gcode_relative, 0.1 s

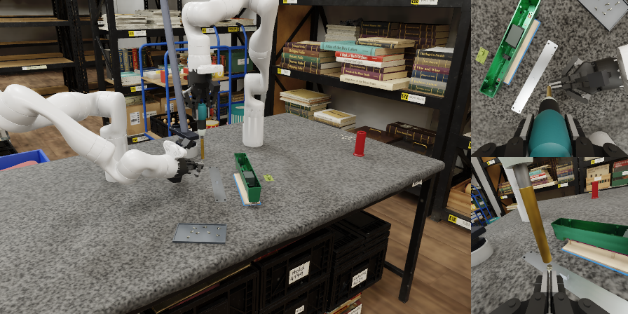R 325 -136 94, -31 90 -31, 94 26 -20, 2. L 320 -112 283, 0 1 -100, 3 -100 0, 37. Camera 1412 -773 628, -75 55 -37, 59 81 1

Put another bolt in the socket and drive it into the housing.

T1 G91 G1 X0.0 Y0.0 Z0.0 A0.0 B0.0 C0.0 S0.0
T2 G91 G1 X0.0 Y-0.1 Z-2.3 A0.0 B0.0 C0.0 S27.0
